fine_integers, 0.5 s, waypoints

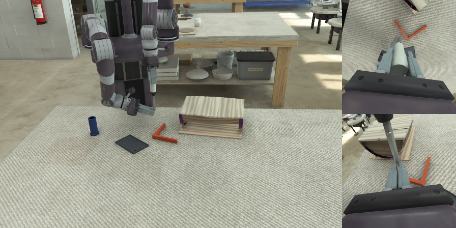R 324 37 115, 16 90 -40, 99 -17 0, 6. L 327 52 287, 0 0 -100, 100 9 0, 34. Base. Camera 1728 -164 841, -87 18 -46, 23 97 -4
32372,3660,11533,-16552,-13910,-10828,610,32725,5182,28684,-21101,-23209,30,3418,0,0,0

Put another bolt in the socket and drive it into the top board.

32279,1586,11518,-16702,-14687,-11152,805,33541,6932,30796,-21196,-23108,42,2399,0,1,0
